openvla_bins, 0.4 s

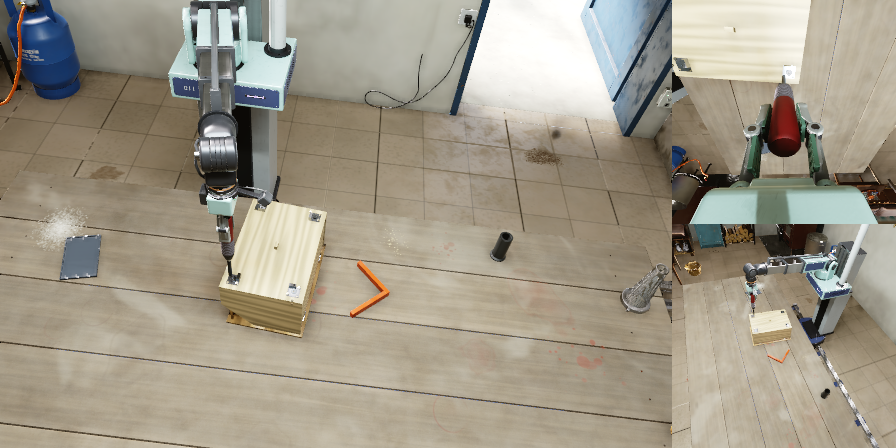R -248 12 1301, -8 66 75, -8 75 -66, 31. Base. Camera 1339, 8 -65 -75

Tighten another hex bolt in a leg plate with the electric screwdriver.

128 128 128 128 128 128 57 128 128 128
